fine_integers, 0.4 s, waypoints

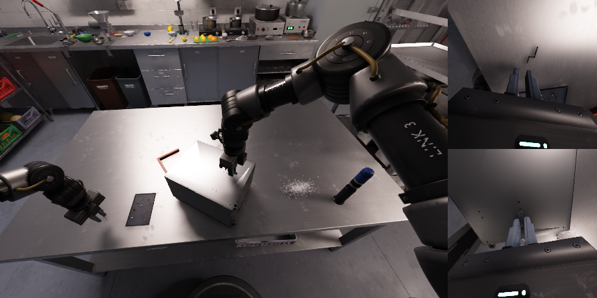R 511 -34 974, 0 0 -100, 88 -48 0, 9. L 404 500 814, 0 0 -100, 94 -33 0, 14. Base. Camera 130 0 1505, 68 0 -73, -1 -100 0
51104,-3372,97354,27004,15999,-51,947,40401,49951,81356,25598,18114,-3,1400,0,0,0

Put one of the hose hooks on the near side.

51837,-2134,96782,26935,16116,-50,0,40399,49953,81354,25600,18115,-6,1400,-3,0,4
